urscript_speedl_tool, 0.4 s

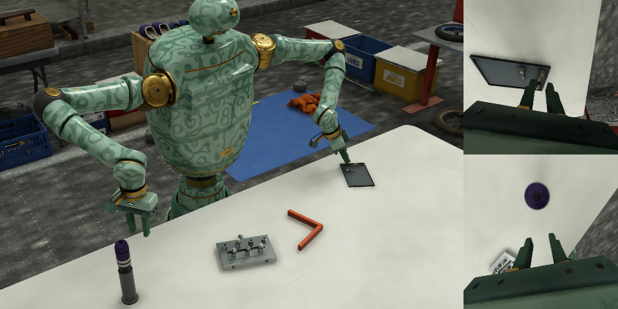R -262 938 1098, 0 100 0, -94 0 34, 32. L 420 1087 1680, 47 88 7, -1 -7 100, 21. Base. Camera 1132, -1 54 84, 100 1 0

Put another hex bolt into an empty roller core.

speedl(in_tool([0.000, 0.000, 0.000, 0.00, 0.00, 0.00]), a=5) # right
rq_move(181) # right
speedl(in_tool([0.009, -0.002, 0.020, -0.05, -0.09, 0.07]), a=5) # left
rq_move(205) # left
set_base([0.000, 0.000, 0.000])
